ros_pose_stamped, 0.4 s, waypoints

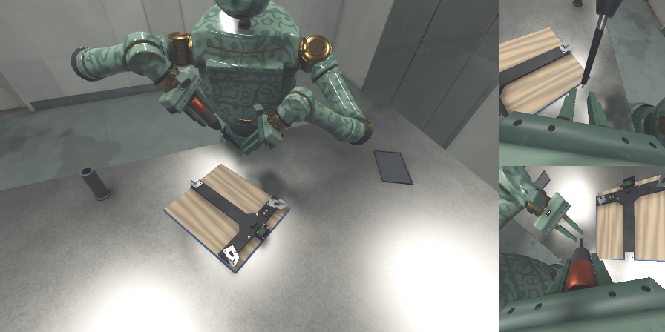R 491 -76 226, -8 56 -82, 88 -34 -32, 35. L 476 35 102, 10 -67 -74, -99 -14 0, 22. Base. Camera 1053 93 643, -68 -6 -73, -9 100 0
right_pose: {position: {x: 0.4912, y: -0.0765, z: 0.2257}, orientation: {x: -0.811, y: -0.505, z: -0.120, w: 0.271}}
right_gripper: {position: 0.0353}
left_pose: {position: {x: 0.4756, y: 0.0353, z: 0.1019}, orientation: {x: 0.705, y: -0.610, z: 0.272, w: 0.237}}
left_gripper: {position: 0.0216}
base: {forward: 0.0000, left: 0.0000, turn_left: 0.000}

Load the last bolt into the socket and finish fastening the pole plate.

right_pose: {position: {x: 0.5287, y: -0.0975, z: 0.2299}, orientation: {x: -0.851, y: -0.508, z: -0.054, w: 0.122}}
right_gripper: {position: 0.0255}
left_pose: {position: {x: 0.4713, y: 0.1068, z: 0.1203}, orientation: {x: 0.779, y: -0.568, z: 0.200, w: 0.174}}
base: {forward: 0.0000, left: -0.0001, turn_left: 0.000}
